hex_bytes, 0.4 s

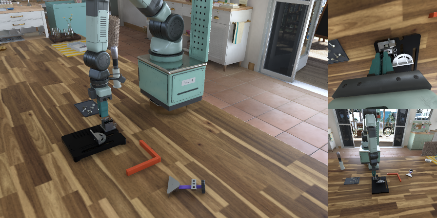R -240 526 938, 1 100 0, 57 -1 -82, 10. Camera 613, 0 47 88, 100 -1 0

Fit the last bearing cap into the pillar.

80E81A841800800800FF8
